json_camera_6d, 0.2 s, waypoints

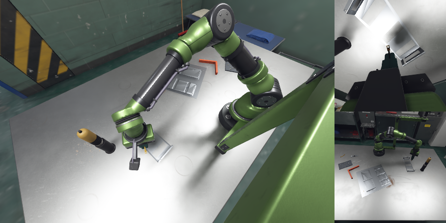R -93 132 448, 0 52 85, 96 -23 14, 3. Camera 531, 0 -52 -85
{"arm": {"position": [-0.093, 0.132, 0.448], "rotation": [-0.267, -0.821, 0.504, 0.964, -0.225, 0.144], "gripper": 0.003}}

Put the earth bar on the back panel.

{"arm": {"position": [-0.079, 0.086, 0.468], "rotation": [-0.473, -0.750, 0.462, 0.881, -0.403, 0.248], "gripper": 0.000}}
